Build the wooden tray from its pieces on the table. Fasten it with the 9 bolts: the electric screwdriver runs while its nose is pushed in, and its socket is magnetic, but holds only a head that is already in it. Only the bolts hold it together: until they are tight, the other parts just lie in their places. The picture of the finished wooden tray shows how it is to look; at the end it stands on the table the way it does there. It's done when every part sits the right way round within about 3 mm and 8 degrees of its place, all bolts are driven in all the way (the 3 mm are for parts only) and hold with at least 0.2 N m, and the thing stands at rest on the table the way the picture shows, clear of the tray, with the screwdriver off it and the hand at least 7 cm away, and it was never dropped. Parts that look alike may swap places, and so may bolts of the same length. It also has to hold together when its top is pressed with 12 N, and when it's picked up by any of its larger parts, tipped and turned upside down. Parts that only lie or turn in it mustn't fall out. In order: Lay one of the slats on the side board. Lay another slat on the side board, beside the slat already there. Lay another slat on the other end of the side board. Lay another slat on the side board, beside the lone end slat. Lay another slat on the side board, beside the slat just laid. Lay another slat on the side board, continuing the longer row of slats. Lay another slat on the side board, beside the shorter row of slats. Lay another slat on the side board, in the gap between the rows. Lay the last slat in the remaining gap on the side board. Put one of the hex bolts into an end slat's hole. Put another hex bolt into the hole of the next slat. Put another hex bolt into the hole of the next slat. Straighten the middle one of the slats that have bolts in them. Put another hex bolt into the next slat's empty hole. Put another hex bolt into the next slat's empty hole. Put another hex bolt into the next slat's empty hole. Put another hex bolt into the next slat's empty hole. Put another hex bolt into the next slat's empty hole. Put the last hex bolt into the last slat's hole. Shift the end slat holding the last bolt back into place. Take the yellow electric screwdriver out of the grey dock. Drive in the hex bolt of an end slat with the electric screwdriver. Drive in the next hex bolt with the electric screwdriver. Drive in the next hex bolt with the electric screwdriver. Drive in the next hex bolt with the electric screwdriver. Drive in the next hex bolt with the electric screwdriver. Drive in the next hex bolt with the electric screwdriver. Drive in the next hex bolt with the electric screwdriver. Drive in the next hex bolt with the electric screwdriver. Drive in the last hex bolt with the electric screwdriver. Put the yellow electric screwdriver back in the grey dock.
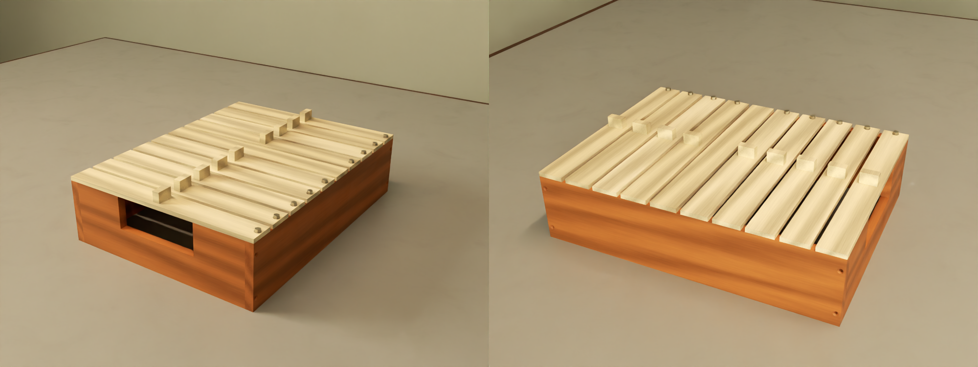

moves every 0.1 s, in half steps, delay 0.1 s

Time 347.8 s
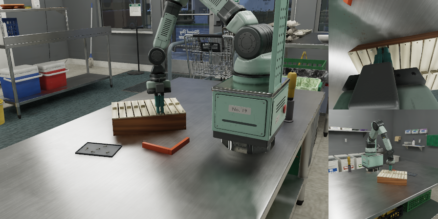C518 R494606573504599485401501483006e528475591

hold
hold
Re510506518
hold
hold
hold
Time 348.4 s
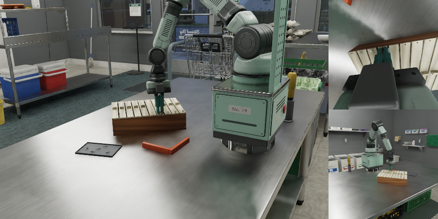C518 R494606573504599485401501483006e529476593

hold
hold
hold
hold
hold
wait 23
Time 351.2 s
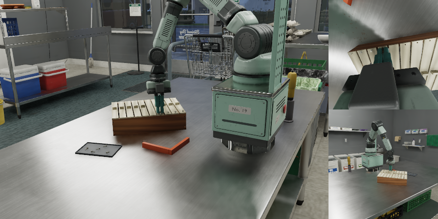C518 R494606573504599485401501483006e529476593

hold
hold
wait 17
R498500501500500500514
R498500501500500500507
hold
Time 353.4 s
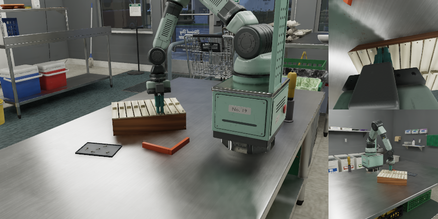C518 R494606573504599484401501483006e529477593

hold
hold
hold
R502496499501500502511
R500476500501502502500
